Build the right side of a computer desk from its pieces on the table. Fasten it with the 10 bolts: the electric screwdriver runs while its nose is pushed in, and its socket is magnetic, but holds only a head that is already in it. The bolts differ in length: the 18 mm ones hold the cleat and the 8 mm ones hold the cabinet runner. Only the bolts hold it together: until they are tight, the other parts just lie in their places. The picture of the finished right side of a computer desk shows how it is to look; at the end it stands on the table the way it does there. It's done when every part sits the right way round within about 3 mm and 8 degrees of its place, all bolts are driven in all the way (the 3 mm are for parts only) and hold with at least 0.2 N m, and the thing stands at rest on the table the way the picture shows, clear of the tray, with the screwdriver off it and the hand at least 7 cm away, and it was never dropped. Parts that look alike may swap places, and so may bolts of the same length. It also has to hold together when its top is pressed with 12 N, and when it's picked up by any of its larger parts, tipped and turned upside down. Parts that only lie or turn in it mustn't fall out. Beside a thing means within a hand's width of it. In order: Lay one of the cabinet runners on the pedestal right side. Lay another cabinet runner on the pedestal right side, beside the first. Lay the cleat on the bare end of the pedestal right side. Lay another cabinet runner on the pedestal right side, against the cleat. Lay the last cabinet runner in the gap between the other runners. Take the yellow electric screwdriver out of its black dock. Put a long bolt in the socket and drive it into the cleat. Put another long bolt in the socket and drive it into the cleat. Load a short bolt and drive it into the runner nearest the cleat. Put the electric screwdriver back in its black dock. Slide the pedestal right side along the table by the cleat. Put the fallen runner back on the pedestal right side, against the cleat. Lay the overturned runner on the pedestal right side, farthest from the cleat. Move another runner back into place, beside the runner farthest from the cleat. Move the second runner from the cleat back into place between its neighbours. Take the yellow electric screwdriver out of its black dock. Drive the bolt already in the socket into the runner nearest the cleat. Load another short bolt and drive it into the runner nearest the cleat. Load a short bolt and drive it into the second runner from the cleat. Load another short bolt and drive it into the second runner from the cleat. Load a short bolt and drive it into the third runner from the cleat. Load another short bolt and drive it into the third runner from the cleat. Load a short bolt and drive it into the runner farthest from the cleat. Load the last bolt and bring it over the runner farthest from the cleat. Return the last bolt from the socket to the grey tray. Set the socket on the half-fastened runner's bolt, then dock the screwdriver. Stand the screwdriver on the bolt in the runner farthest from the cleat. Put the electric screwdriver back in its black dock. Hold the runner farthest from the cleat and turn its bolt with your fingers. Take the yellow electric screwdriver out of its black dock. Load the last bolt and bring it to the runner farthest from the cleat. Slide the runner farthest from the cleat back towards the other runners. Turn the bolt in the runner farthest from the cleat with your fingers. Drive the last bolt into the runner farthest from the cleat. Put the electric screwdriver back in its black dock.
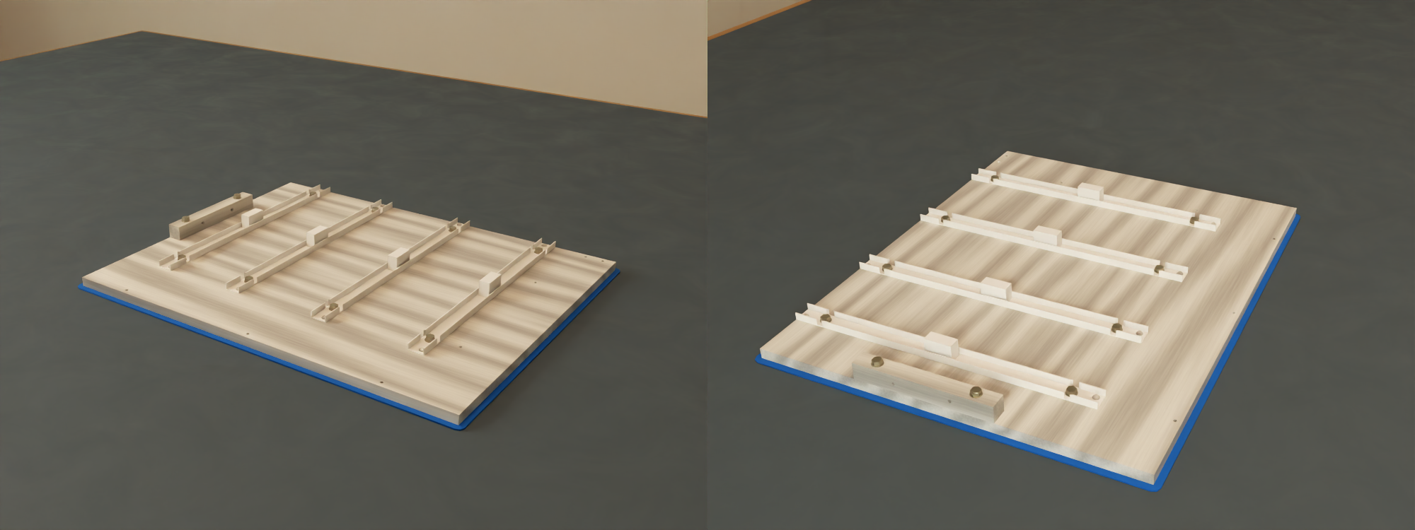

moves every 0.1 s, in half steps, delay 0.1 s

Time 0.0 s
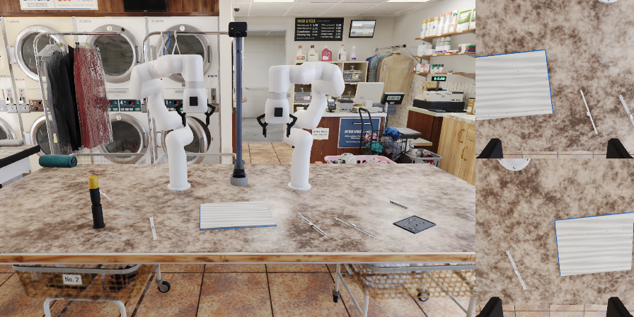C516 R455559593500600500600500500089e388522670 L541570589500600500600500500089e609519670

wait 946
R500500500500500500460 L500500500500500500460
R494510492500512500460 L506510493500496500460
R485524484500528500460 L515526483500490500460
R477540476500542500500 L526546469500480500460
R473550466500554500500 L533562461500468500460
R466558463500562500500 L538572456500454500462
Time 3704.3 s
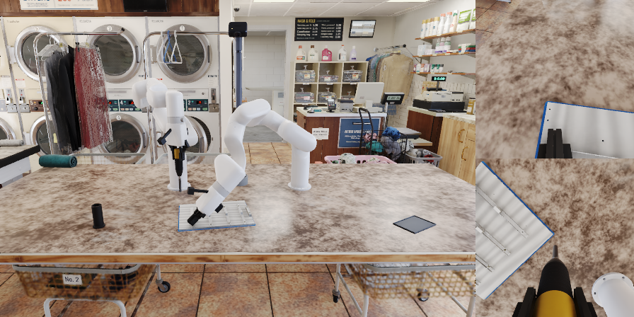C516 R432597605502600500418501557035e382536700 L453648546432571482474500597000e519557645

L501508502500538500500
L501508502500538498500
L501508502502538499500
L504508501502534500500
L504508501500522500500
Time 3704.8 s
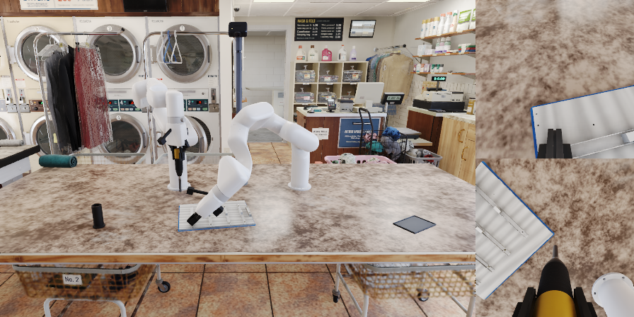C516 R432597605502600500418501557035e382536700 L452648546430571506509500600000e522560635

L504506501
L504504501
L502502500
L502500500
L502498500500500498514
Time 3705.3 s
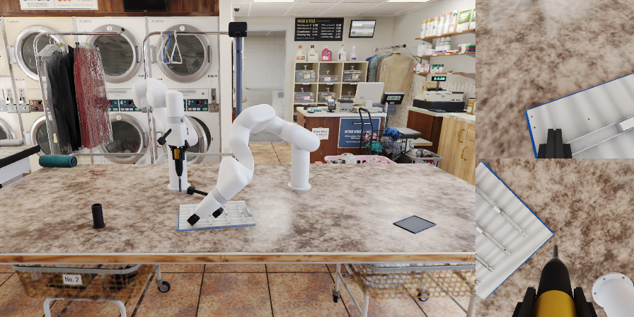C516 R432597605502600500418501557035e382536700 L453648546430571513519501598000e522562632

L500496500500500500510
L498494500500498500500
L500496500500484500500
L500500500500470500500
L498502501500464500500
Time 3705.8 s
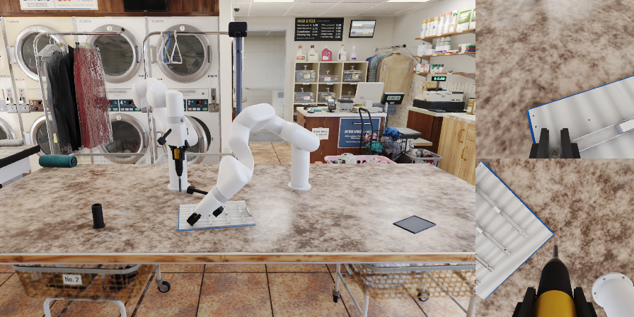C516 R432597605502600500418501557035e382536700 L453647546430571509514500599010e522560634

L500498500500462500500
L500498500500462500500e497482536
L500500500500462500500
L500502500500464500500
L498502500498464500500
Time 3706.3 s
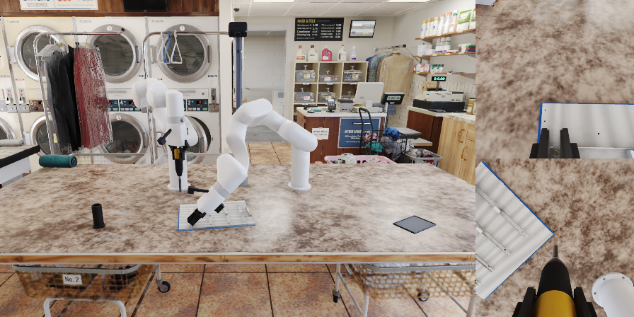C516 R432597605502600500418501557035e382536700 L453647546431571486479500598010e520556644

L500498498498462500500
L497500503500464500500
L500502500500478500500
hold
hold
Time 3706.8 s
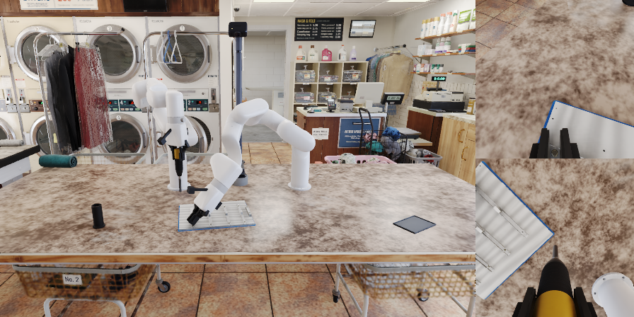C516 R432597605502600500418501557035e382536700 L453648546438571466452499588010e518556652

hold
hold
hold
hold
hold
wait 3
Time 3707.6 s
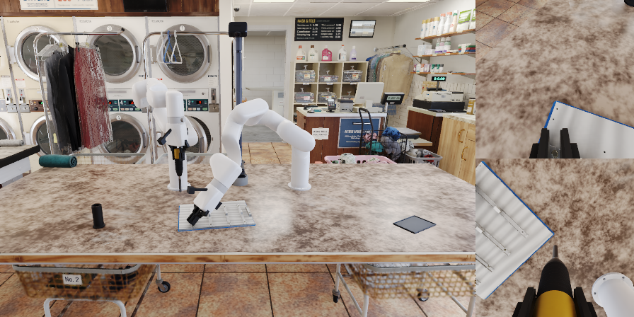C516 R432597605502600500418501557035e382536700 L453648546438571466451500587010e518557652

hold
hold
hold
hold
hold
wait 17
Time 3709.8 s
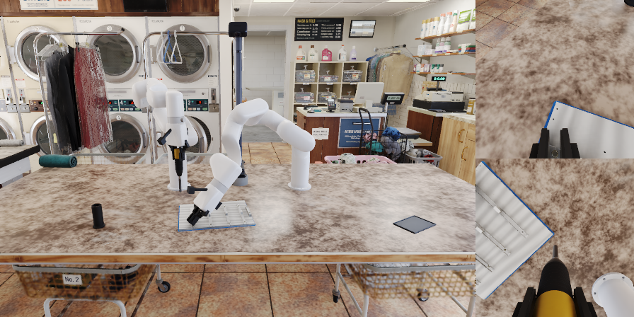C516 R432597605502600500418501557035e382536700 L453648546438571466451500587010e518557652

hold
hold
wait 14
L500500500500500500490
hold
hold
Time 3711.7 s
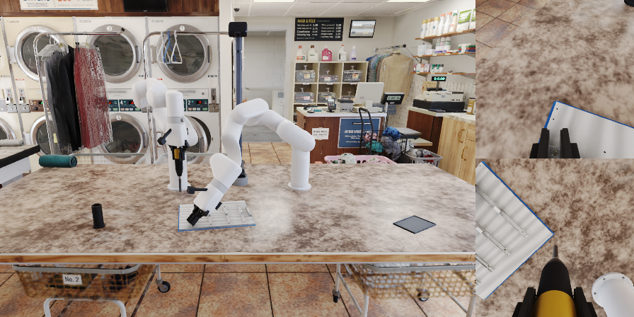C516 R432597605502600500418501557035e382536700 L453648546438571466451500587010e518557652

L500502500
hold
hold
L500502500
L500504500
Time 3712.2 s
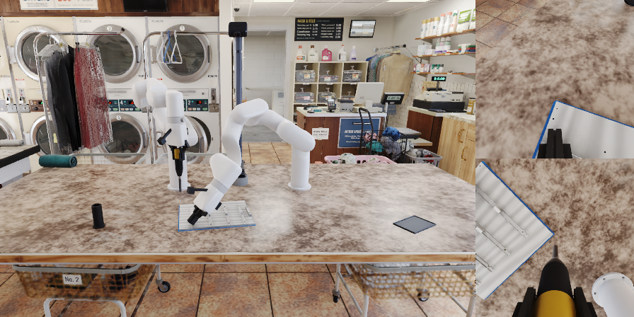C516 R432597605502600500418501557035e382536700 L453648546438571466451500587000e518557652

L502506500
L502504500
L502506500
L502508500500514500500e504498484
L502508500500528498500
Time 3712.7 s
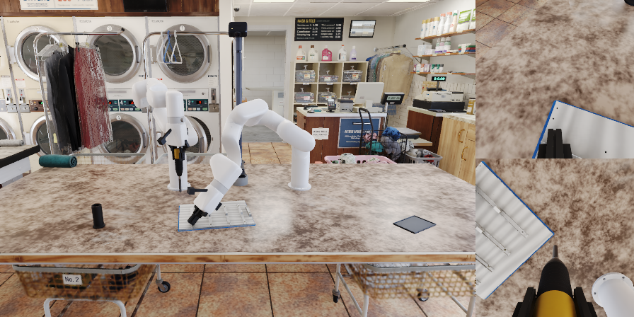C516 R432597605502600500418501557035e382536700 L453648546438571466451500587000e518557652

L502508500500536498500
L501508502500536500500
L501508502500536500500
L502508500500538498500
L502508500500538498500
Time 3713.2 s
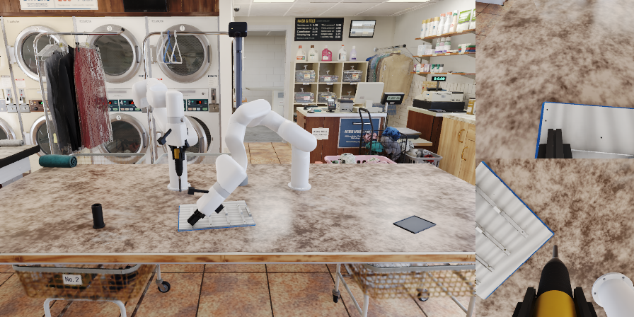C516 R432597605502600500418501557035e382536700 L453648546430571488483501599000e520558642

L502508500500538500500
L501508502500538500500e512518453
L503508503502536499500
L503508503502524499500
hold
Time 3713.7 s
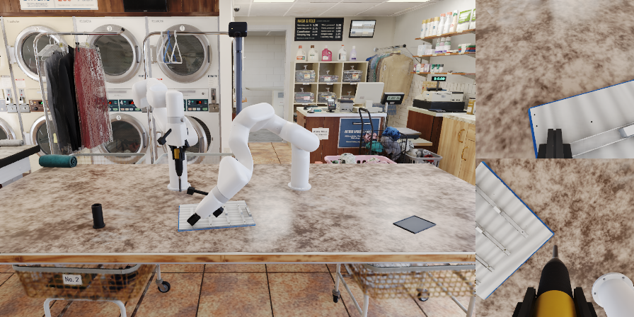C516 R432597605502600500418501557035e382536700 L453648546430571510515501599000e522561633

L502504500
L502502500
L502500500
L500498500500500500514
L500496500500500500510
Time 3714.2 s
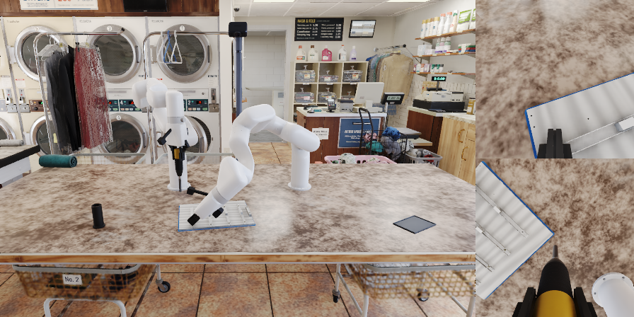C516 R432597605502600500418501557035e382536700 L453648547431571513519500598000e523562632

L500494500500498500500
L498496500498486500500
L498500500500472500500
L498500501500466500500
L500498498500462500500
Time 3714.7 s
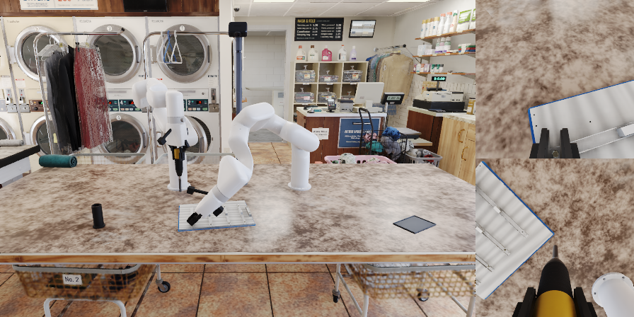C516 R432597605502600500418501557035e382536700 L453648547430571506509500600010e522560635

L498500501500462500500
L500502502500462500500
L500498500498462500500
L500500500498462500500e494494533
L498500500500462500500
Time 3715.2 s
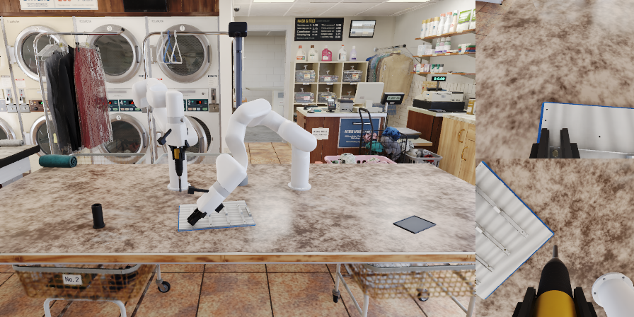C516 R432597605502600500418501557035e382536700 L453647546432571481474500596010e520556646

L500500500500466500500
L500500502498478500500
hold
hold
hold
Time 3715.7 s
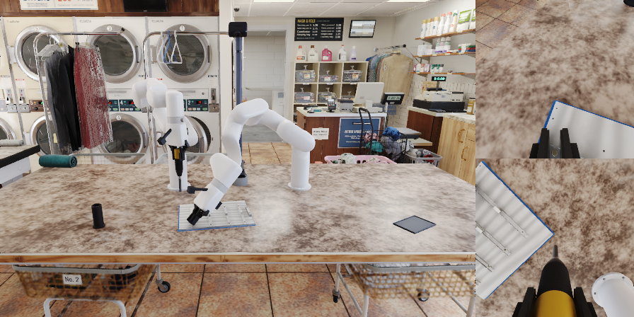C516 R432597605502600500418501557035e382536700 L453647546438571465451500587010e518556652

L498500500500500500500
L500500500
hold
hold
L498500500500500500490
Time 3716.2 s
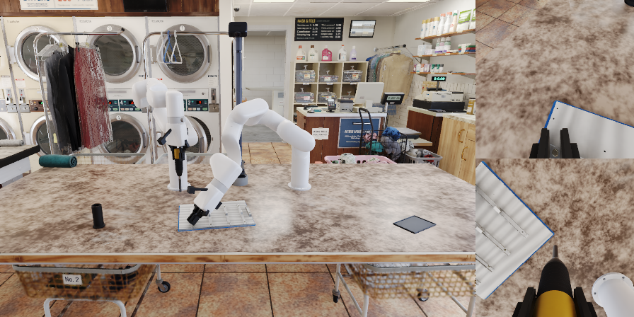C516 R432597605502600500418501557035e382536700 L453647546438571465451500587010e518556652

hold
L500502500
L502504500
L502504500
L500506500
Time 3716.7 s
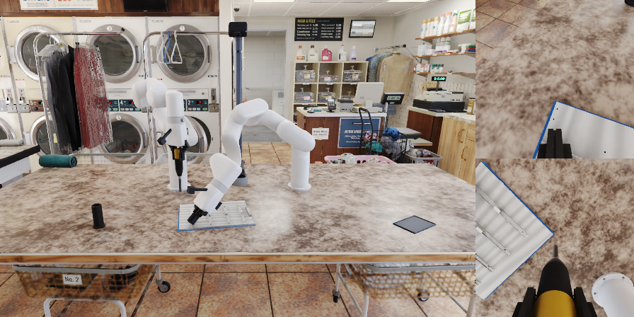C516 R432597605502600500418501557035e382536700 L453648546438571465451500587000e518557652

L500506500
L500506500
L502508500500508500500
L502508500500522498500
L502508500500534498500
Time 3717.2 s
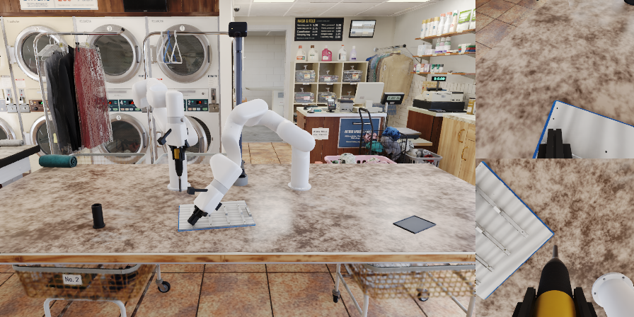C516 R432597605502600500418501557035e382536700 L453648546437570468455501589000e518557650

L501508502502538500500
L501508502502538500500e510502459
L501508502500538498500
L501508502500536498500
L501508502500538500500
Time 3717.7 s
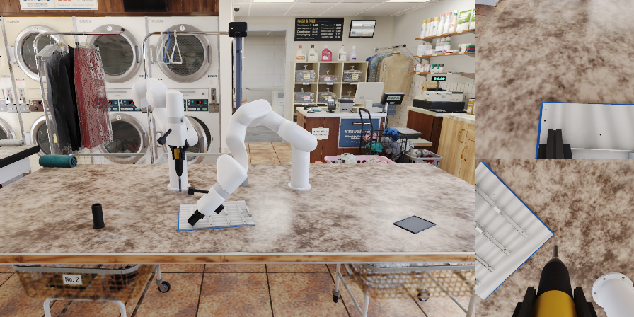C516 R432597605502600500418501557035e382536700 L453648546430571489484501599000e520557643

L501508502502538500500
L501508502502538499500
L501508502500530498500
L501506502500514500500
L501504502
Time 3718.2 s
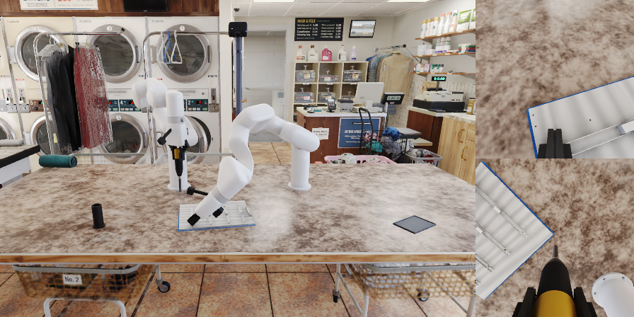C516 R432597605502600500418501557035e382536700 L453648546431571513518500598000e522562632

L501502502
L500500502
L500498502
L500496502500500500514
L500494500500500500510
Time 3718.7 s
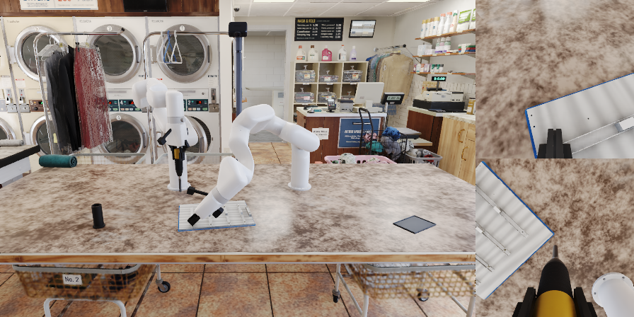C516 R432597605502600500418501557035e382536700 L453648547431571513518500598000e522562632

L499494498500492500500
L499496498500478500500
L498500501500466500500
L500500500500462500500
L500500498498462500500e495480536
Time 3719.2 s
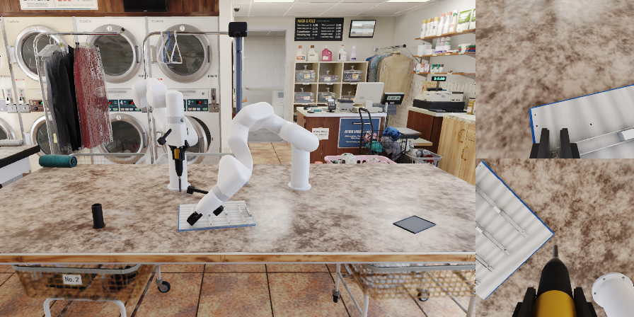C516 R432597605502600500418501557035e382536700 L453647547429571503504500600010e521559637

L500500498498462500500
L500502502500464500500
L500502502500464500500
L500500498500462500500
L498498500500462500500
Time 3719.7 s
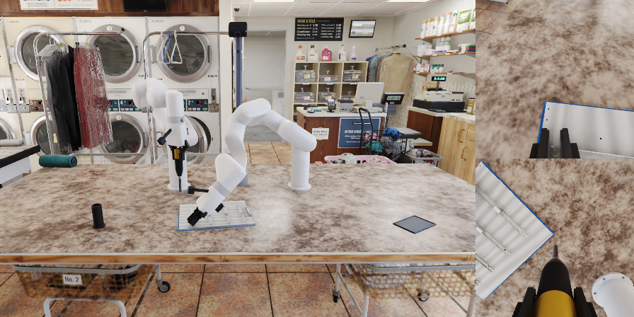C516 R432597605502600500418501557035e382536700 L453647546433571477467500594010e519556649

L502502500499470498500
L500502502
hold
hold
L498500501500500500500
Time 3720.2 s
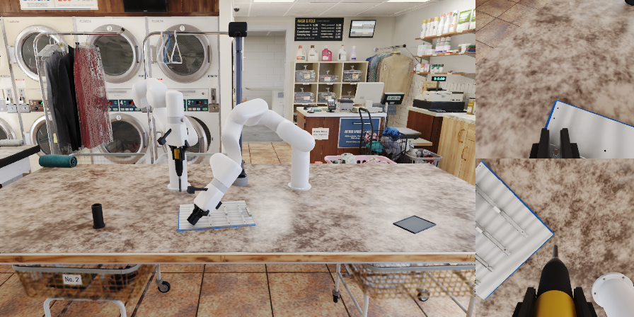C516 R432597605502600500418501557035e382536700 L453647546439571465451501587010e518557652

hold
hold
hold
L500502500500500500490
hold
L500502500
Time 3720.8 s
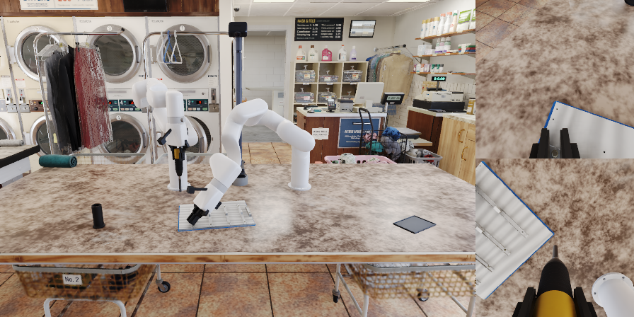C516 R432597605502600500418501557035e382536700 L453648546439571465451501587004e518557652

L500502500
L500504500
L500504500
L500504500
L502506499
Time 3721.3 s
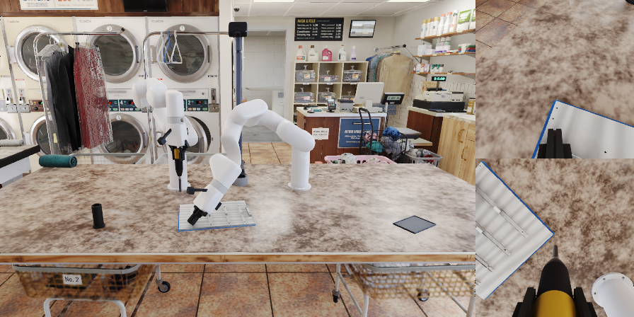C516 R432597605502600500418501557035e382536700 L453648546439571465451501587000e518557652

L502508500500506500500
L502508500500520500500
L502508500500532500500
L502508500500536498500e509498463
L502508500502538499500
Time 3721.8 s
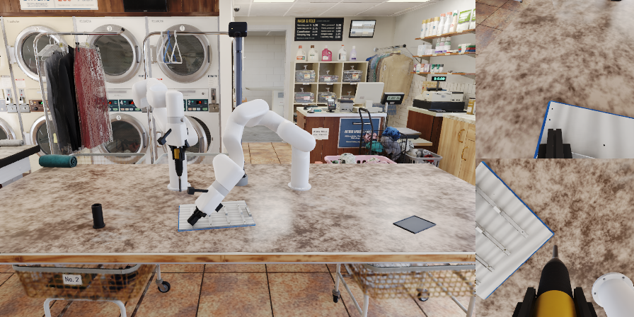C516 R432597605502600500418501557035e382536700 L453648546433570476467501594000e518557649

L502508500502538500500
L502508500500538500500
L501508502500536498500
L501508502500536498500
L502508500500538500500
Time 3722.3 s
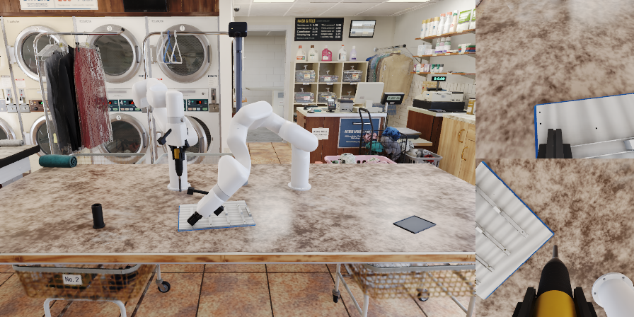C516 R432597605502600500418501557035e382536700 L453648546430571500500500600000e520559639

L504508501500532500500
L503508503500518498500
L503506503
L501502502
L501500502
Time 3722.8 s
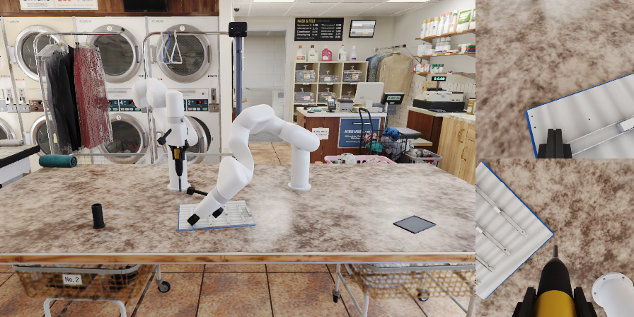C516 R432597605502600500418501557035e382536700 L453648546431571513519501598000e522562632

L501498502
L500496500500500500510
hold
L499494498500494502500
L500496500500480500500
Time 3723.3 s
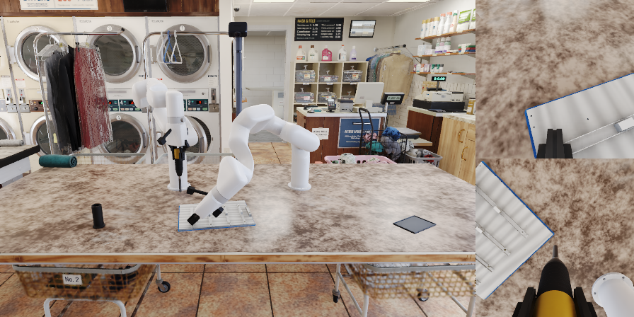C516 R432597605502600500418501557035e382536700 L453648547431571512518500598003e522562633

L500498500500468500500
L500500500500464500500
L502502499500462500500
L498500500500462500500e495484536
L498502501500464500500
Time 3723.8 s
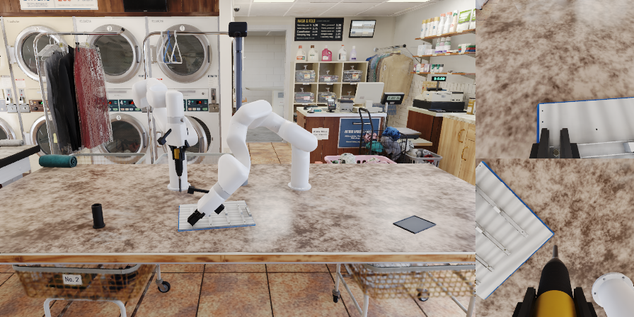C516 R432597605502600500418501557035e382536700 L453647546430571492488500599010e520558641

L498500500498464500500
L500502502500462500500
L500500502500462500500
L500500500499468498500
L498502501499484498500
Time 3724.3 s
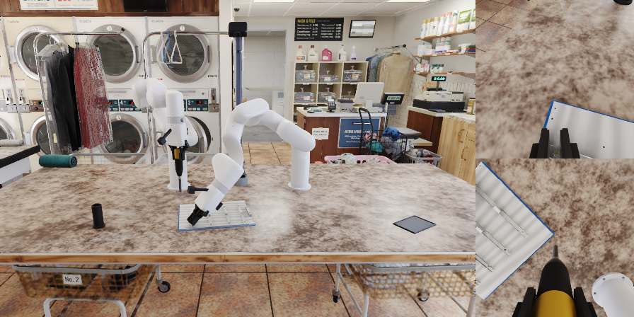C516 R432597605502600500418501557035e382536700 L453647546437571469455500589010e518556651

hold
hold
hold
hold
hold
hold
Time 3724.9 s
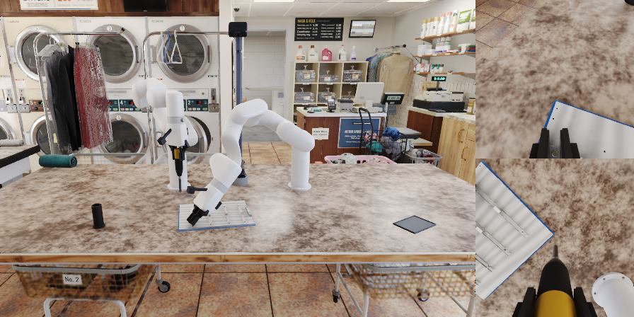C516 R432597605502600500418501557035e382536700 L453648546439571465451501587010e518557653

hold
hold
hold
hold
hold
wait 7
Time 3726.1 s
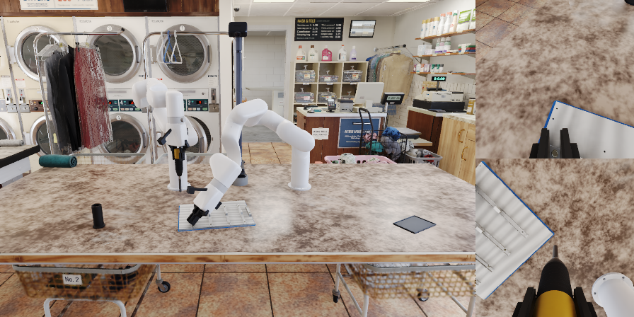C516 R432597605502600500418501557035e382536700 L453648546439571465451501587010e518557653

hold
hold
hold
hold
hold
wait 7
